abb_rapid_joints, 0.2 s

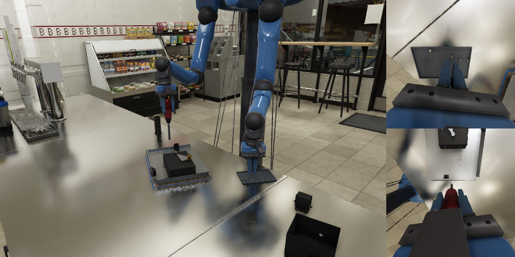R joints -17 18 98 10 -110 -54, 522 -45 234, 5 18 -98, 96 -26 0, 36. L joints 29 8 78 0 -85 -163, 426 411 40, -1 0 -100, 72 -70 -1, 9. Torso joints 778. Base. Camera 1239 996 597, -60 -72 -35, -76 65 -3
T_ROB_R: MoveAbsJ [-17.0,18.2,97.6,9.5,-109.9,-54.1], vmax, fine, tool0;
T_ROB_R: g_MoveTo 36.1;
T_ROB_L: MoveAbsJ [29.3,7.5,77.6,-0.1,-85.0,-163.5], vmax, fine, tool0;
T_ROB_L: g_MoveTo 9.1;
Set_torso [778.1];
Set_base [0.0,0.0,0.0];

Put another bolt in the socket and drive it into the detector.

T_ROB_R: MoveAbsJ [-17.0,18.2,97.8,9.6,-110.1,-54.0], vmax, fine, tool0;
T_ROB_R: g_MoveTo 0.4;
T_ROB_L: MoveAbsJ [29.4,7.7,76.7,-0.1,-84.3,-163.6], vmax, fine, tool0;
T_ROB_L: g_MoveTo 19.1;
Set_base [0.0,-0.2,0.0];
